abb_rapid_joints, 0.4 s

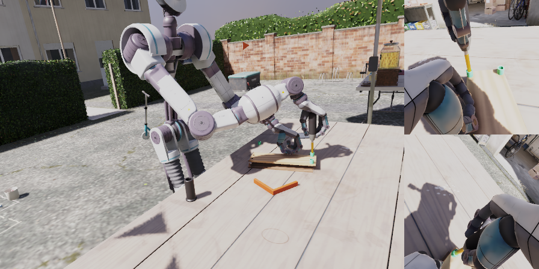R joints 47 2 -48 84 20 -80 20, 685 181 916, -7 -7 -100, 86 50 -9, 25, tips 23 36 153, 33 79 153, 8 83 153. L joints 14 32 -33 111 1 -64 82, 594 150 798, 21 -35 -91, -86 -50 0, 0, tips 24 -50 132, 28 -67 134, 9 -55 81. Torso joints 568. Base. Camera 1056 -1065 1352, -61 73 -31, 78 61 -11
T_ROB_R: MoveAbsJ [47.1,2.0,-48.2,84.4,19.7,-80.2,19.5], vmax, fine, tool0;
T_ROB_R: g_MoveTo 24.6;
T_ROB_R: Set_thumb [22.8,35.8,152.6];
T_ROB_R: Set_index [33.4,78.9,153.3];
T_ROB_R: Set_middle [8.2,82.7,152.9];
T_ROB_L: MoveAbsJ [13.5,32.0,-33.0,110.7,1.1,-64.4,82.2], vmax, fine, tool0;
T_ROB_L: g_MoveTo 0.0;
T_ROB_L: Set_thumb [24.2,-49.8,132.3];
T_ROB_L: Set_index [27.7,-66.6,134.5];
T_ROB_L: Set_middle [8.8,-55.3,80.9];
Set_torso [568.1];
Set_base [0.0,0.0,0.0];

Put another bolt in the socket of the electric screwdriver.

T_ROB_R: MoveAbsJ [47.2,2.0,-48.0,84.5,19.9,-80.8,19.5], vmax, fine, tool0;
T_ROB_R: g_MoveTo 9.4;
T_ROB_R: Set_thumb [24.4,62.7,143.5];
T_ROB_R: Set_index [31.6,69.8,150.2];
T_ROB_R: Set_middle [8.0,70.4,148.6];
T_ROB_L: MoveAbsJ [13.3,31.6,-33.2,109.6,0.6,-63.4,82.3], vmax, fine, tool0;
T_ROB_L: g_MoveTo 0.2;
T_ROB_L: Set_thumb [24.4,-50.9,132.1];
T_ROB_L: Set_index [27.7,-64.7,133.5];
T_ROB_L: Set_middle [8.7,-54.8,81.5];
Set_base [0.1,-0.2,0.0];
